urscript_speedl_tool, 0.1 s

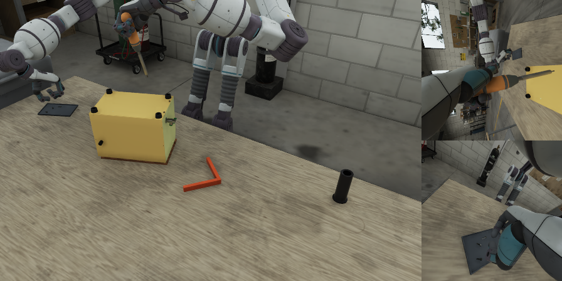R -698 801 1417, 0 100 -1, 79 0 62, 2, tips 24 42 134, 27 75 136, 8 54 93. L -299 426 1132, -51 64 -58, 74 -2 -68, 0, tips 85 -117 98, 31 -39 88, 7 -40 73. Base. Camera 856, 0 58 81, 100 0 0

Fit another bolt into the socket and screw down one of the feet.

speedl(in_tool([0.003, -0.002, 0.001, -0.03, -0.02, -0.02]), a=5) # right
rq_move(250) # right
set_thumb([0.000, 0.000, 0.000]) # right
set_index([0.000, 0.000, 0.000]) # right
set_middle([0.000, 0.000, 0.000]) # right
speedl(in_tool([0.158, 0.120, -0.043, -0.17, -0.15, 0.17]), a=5) # left
rq_move(255) # left
set_thumb([0.000, 0.000, 0.000]) # left
set_index([0.000, 0.000, 0.000]) # left
set_middle([0.000, 0.000, 0.000]) # left
set_base([0.000, 0.000, 0.00])
